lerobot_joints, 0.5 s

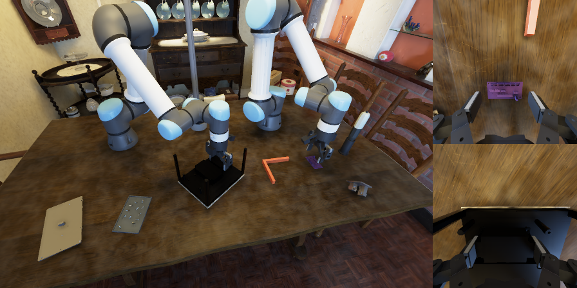R joints 43 22 113 135 90 99, 358 45 803, 0 -1 -100, 82 57 0, 79. L joints -33 -5 141 136 90 58, 413 488 821, 0 -1 -100, -100 -1 0, 78. Camera 957 -89 1446, -74 15 -66, 20 98 0
{"right_j1.pos": 43.5, "right_j2.pos": 21.6, "right_j3.pos": 113.1, "right_j4.pos": 134.9, "right_j5.pos": 90.3, "right_j6.pos": 99.1, "right_grip.pos": 93, "left_j1.pos": -33.0, "left_j2.pos": -4.8, "left_j3.pos": 141.4, "left_j4.pos": 136.5, "left_j5.pos": 89.9, "left_j6.pos": 57.9, "left_grip.pos": 91}

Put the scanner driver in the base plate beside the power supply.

{"right_j1.pos": 43.5, "right_j2.pos": 22.3, "right_j3.pos": 113.4, "right_j4.pos": 136.0, "right_j5.pos": 90.3, "right_j6.pos": 99.1, "right_grip.pos": 81, "left_j1.pos": -33.0, "left_j2.pos": -4.8, "left_j3.pos": 141.4, "left_j4.pos": 136.5, "left_j5.pos": 89.9, "left_j6.pos": 57.9, "left_grip.pos": 91}
